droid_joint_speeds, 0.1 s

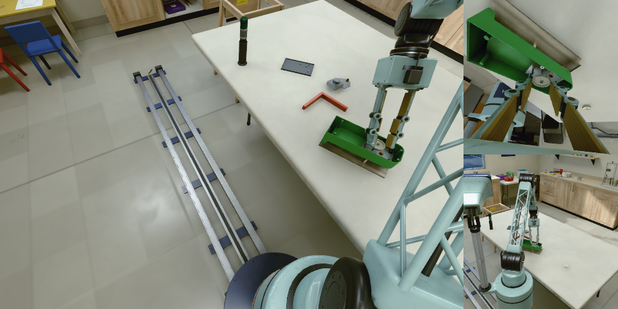R joints 22 40 109 -11 71 -10, 497 -251 106, -64 6 -77, -9 -100 -1, 45. Torso joints 7. Base. Head 2 57. Camera 50 213 664, 55 2 -84, 4 -100 0

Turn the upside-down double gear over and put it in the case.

[-0.01, 0.02, -0.01, -0.02, 0.02, 0.02, 0.77, 0.000, 0.000, 0.000, 0.00, 0.00, 0.00]
